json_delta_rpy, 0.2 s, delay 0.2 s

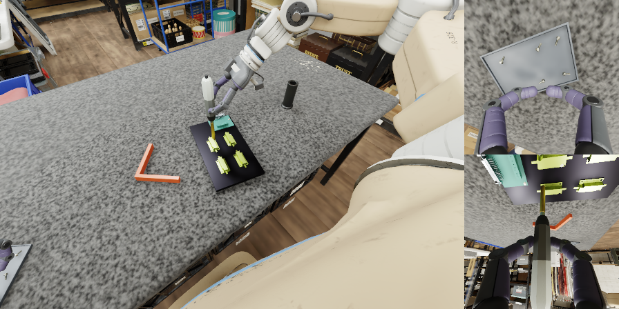R 482 -267 164, 25 64 -73, -93 38 1, 20, tips 0 -18 145, 0 19 146. L 429 321 26, 1 1 -100, 64 -77 0, 12, tips 0 15 130, 0 -14 131. Base. Head -37 52. Camera 90 -46 512, 49 -37 -79, -60 -80 0

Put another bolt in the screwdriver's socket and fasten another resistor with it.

{"right": {"position": {"x": 0.1, "y": 0.5, "z": -0.7}, "grip": 0.04}}
